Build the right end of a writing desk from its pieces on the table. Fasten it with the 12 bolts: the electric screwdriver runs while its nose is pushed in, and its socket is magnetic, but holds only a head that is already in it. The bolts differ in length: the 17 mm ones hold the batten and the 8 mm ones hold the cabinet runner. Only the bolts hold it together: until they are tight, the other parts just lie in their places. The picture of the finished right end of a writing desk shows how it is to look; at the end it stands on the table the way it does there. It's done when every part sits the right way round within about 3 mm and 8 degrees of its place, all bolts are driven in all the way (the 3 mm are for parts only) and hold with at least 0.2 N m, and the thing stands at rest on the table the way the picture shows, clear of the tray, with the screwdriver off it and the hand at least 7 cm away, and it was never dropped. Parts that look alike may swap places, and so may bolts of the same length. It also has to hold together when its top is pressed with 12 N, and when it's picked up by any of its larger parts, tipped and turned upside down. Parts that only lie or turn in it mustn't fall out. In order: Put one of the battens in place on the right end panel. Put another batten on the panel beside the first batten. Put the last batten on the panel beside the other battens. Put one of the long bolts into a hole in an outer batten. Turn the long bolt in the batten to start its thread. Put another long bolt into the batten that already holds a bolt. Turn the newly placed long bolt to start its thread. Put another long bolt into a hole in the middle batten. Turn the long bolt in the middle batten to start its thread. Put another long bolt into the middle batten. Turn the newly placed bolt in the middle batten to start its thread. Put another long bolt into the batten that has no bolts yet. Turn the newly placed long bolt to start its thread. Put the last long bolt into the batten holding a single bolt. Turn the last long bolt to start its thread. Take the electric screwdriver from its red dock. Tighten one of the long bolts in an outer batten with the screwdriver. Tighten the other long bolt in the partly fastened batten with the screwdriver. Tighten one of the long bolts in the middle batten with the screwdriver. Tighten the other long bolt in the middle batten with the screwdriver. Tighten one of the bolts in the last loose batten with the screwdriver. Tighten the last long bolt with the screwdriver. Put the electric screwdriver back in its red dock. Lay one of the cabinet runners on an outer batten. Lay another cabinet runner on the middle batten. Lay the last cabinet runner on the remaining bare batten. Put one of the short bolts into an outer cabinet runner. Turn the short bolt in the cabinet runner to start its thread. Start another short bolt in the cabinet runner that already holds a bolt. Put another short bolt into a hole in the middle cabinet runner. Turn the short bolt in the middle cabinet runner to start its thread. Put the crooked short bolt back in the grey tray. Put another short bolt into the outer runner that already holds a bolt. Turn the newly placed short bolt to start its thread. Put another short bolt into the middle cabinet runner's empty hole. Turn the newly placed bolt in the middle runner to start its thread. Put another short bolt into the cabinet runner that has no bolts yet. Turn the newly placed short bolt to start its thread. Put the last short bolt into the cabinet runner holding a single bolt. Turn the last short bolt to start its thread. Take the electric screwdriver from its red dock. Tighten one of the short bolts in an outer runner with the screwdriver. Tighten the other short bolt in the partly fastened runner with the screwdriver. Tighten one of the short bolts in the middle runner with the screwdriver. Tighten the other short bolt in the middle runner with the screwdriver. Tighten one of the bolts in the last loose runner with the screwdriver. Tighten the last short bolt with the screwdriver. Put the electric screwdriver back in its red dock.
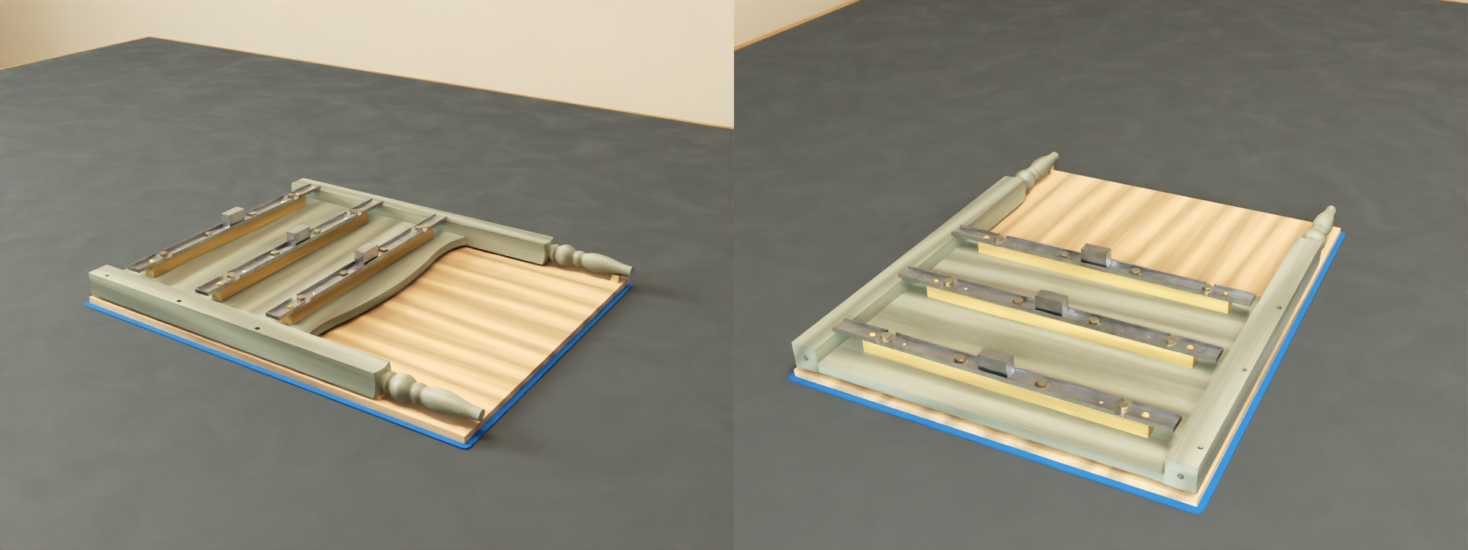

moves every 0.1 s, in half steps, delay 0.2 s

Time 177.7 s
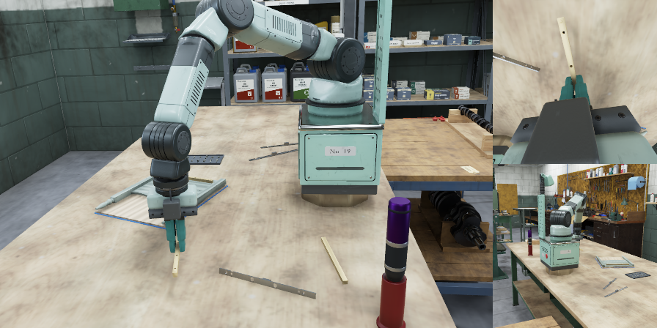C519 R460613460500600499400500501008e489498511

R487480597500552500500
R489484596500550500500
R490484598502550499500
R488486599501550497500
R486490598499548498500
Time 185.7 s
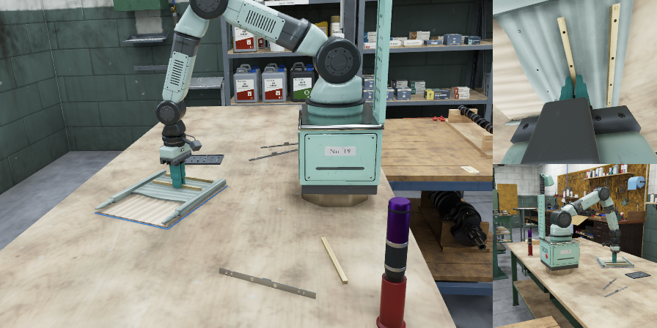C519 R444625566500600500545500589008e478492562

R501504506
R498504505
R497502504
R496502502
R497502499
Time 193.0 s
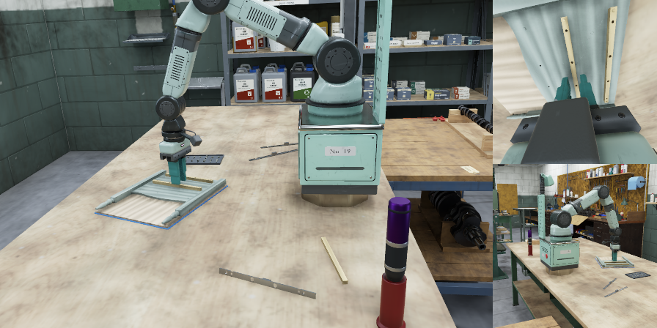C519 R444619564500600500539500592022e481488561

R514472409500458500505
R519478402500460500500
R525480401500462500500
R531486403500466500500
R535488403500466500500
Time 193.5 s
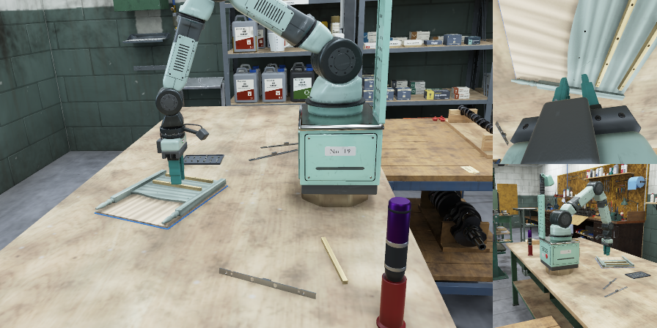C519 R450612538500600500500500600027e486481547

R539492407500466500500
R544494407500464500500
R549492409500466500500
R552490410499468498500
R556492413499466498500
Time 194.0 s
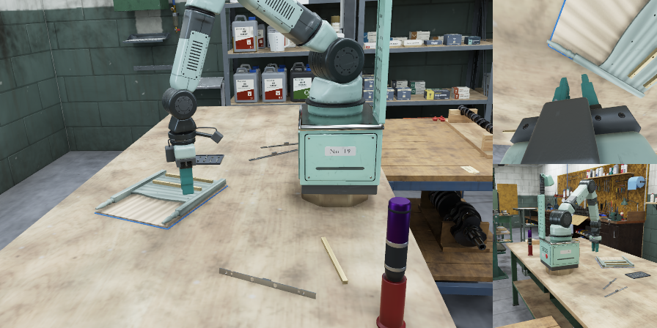C519 R461610516500600500471500596027e492477531

R564496416500466500504
R568498420500466500500
R570498424500466500500
R573500427500466500500
R578502431500466500500
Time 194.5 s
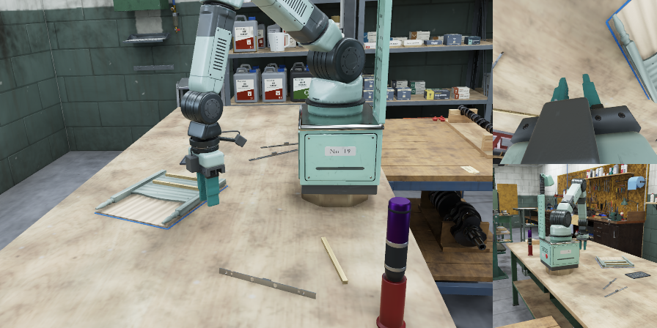C519 R478608494500600500442500581031e502475517

R583504433499464498500
R584504439499466498500
R585504445500466500500
R586506449500464500500
R592508455500462500500
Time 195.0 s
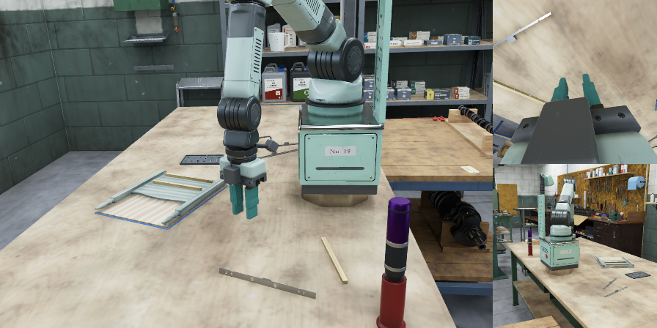C519 R500609477500600500419500559031e515475504

R594512461500462500500
R594514465500462500500
R586516471500462500500
R579518475500464500500
R570518479500466500500
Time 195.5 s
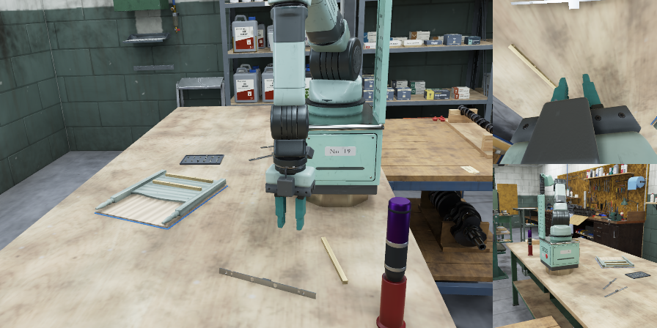C519 R525612467500600500404499527031e530476492

R560520486499470498500
R547520492499476498500
R534518497500478500500
R523516498500482500500
R514514497500486500500
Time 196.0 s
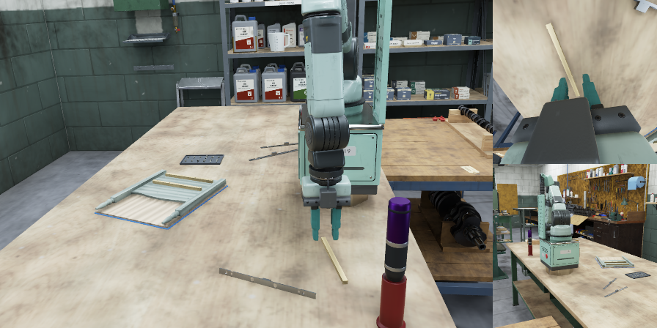C519 R540618464500600500400500500031e540480486

R508514498500490500500
R503512501500494500500
R503508501500496500500
hold
R500500500500498500500
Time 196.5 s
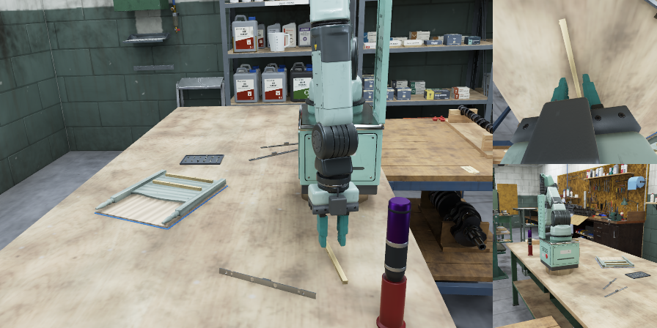C519 R542621464500600500400500491031e542483483

hold
hold
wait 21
R500502500499500498503
R500502500500500496500
R503504501502500490493
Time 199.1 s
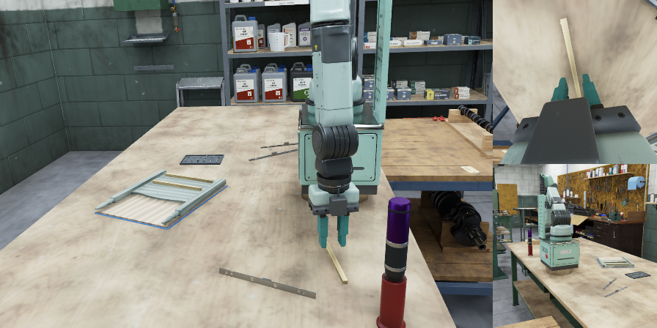C519 R542621464501600500400501490034e541483483

R504506500501500484500
R504506500501500479500
R504506500501502479500
R504506500502502481496
R504506500501500484500
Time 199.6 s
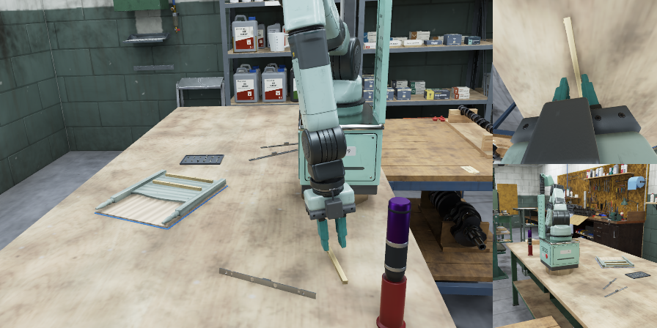C519 R543623464516599502402516491023e525487487

R502504499500500487500
R502506499499500489500
R504506498501500493500
R504508498
R499510498
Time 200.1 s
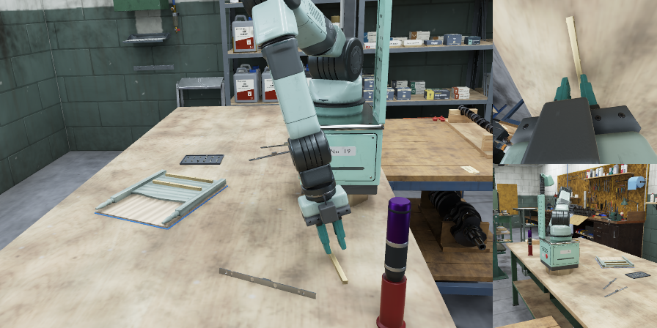C519 R544624464525597503404525491023e513492490

R498508501
R500506500
R500504500
R500504500
R500506500
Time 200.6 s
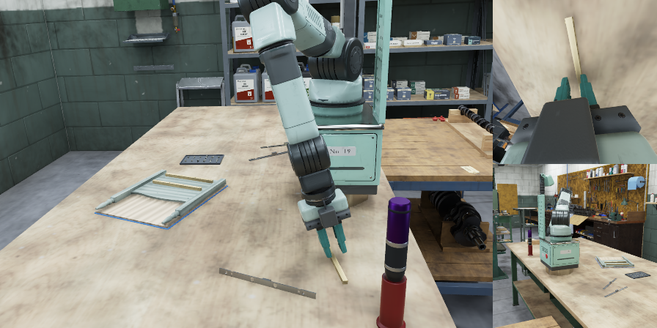C519 R544626463526597503404526491023e513494489

R500506500
R500500500
hold
hold
hold
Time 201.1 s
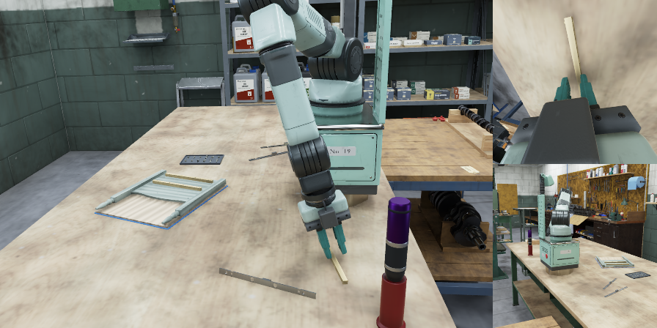C519 R544626463525597503404526491023e513494489

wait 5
R500502500
hold
R500504500
hold
R498504501
R496504500
hold
R497504499
R497504499
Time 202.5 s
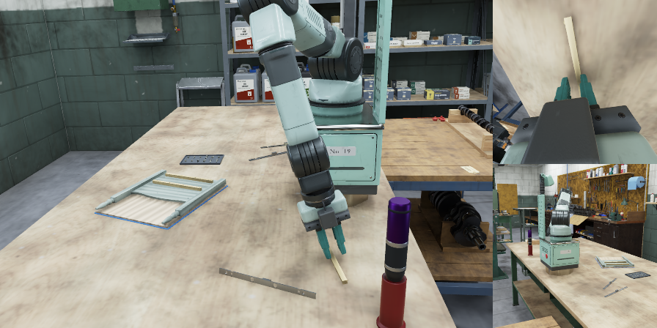C519 R543626463525597503404526492022e512495489

hold
R498504501
R498504501
R498504501
R498504501
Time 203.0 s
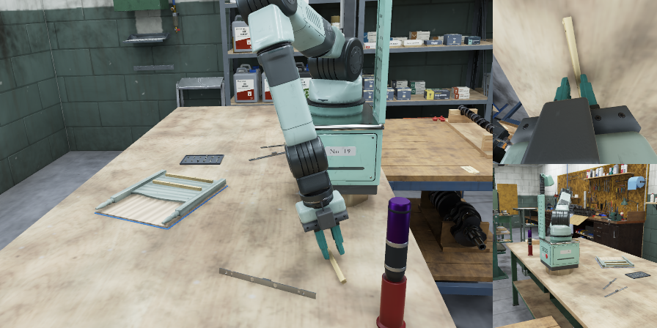C519 R543627463525597503404525492023e512495490

hold
R498502501
hold
hold
R497498499
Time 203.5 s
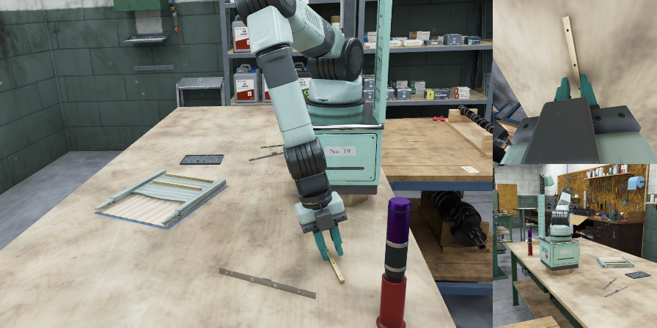C519 R542627463526597503404526491023e511495490

R495498498498500501503
R495500498499500512500
R497502499500500522500
R499504498498500528500
R498506501498500528500
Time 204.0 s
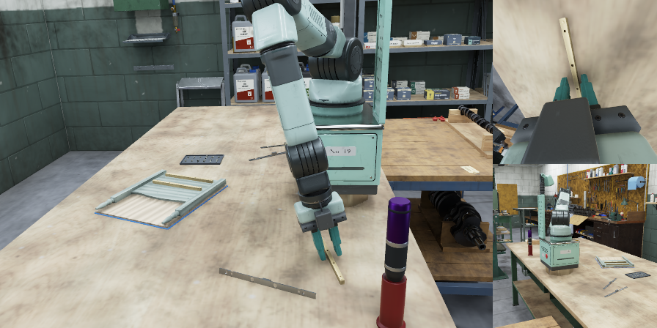C519 R541627463518598502402518491026e519493486

R498506501498500523500
R500504500499500516500
R499500498500500509500
hold
R500500500
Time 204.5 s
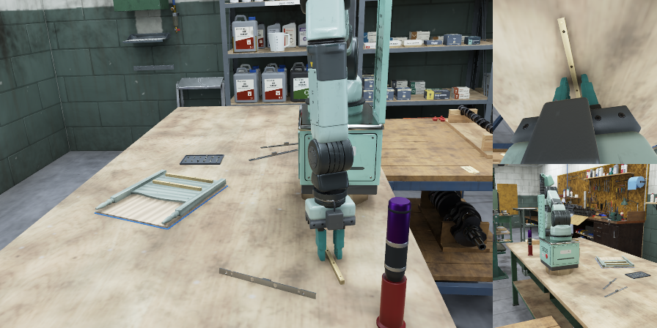C519 R541628463500600500400500491026e541490479

hold
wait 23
R500500500500500500494
hold
hold
R500500500500500500494
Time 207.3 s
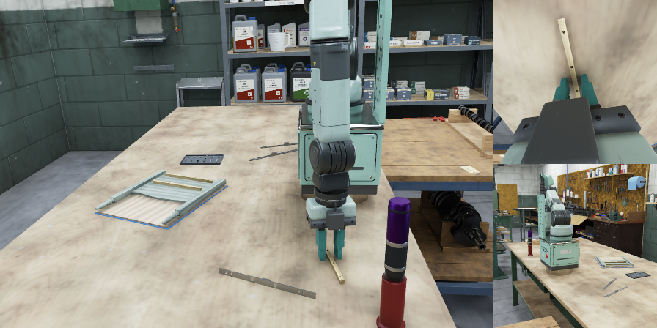C519 R541628463500600501400500491020e541490479

hold
R500500500500500500495
hold
R500500500500500500497
hold
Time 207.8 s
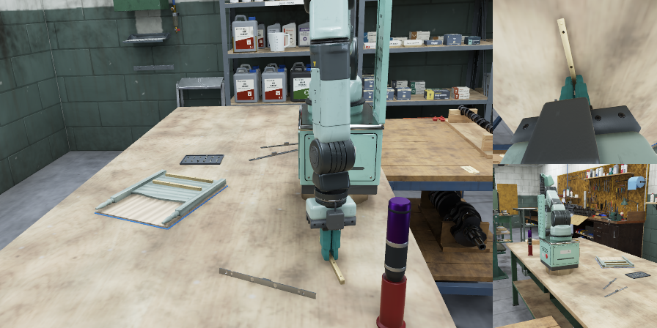C519 R541628463500600501400500491008e541490479

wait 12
R500496500
R500484500
R496468500500498500500
R485454501500492500500
R466446503500484500500
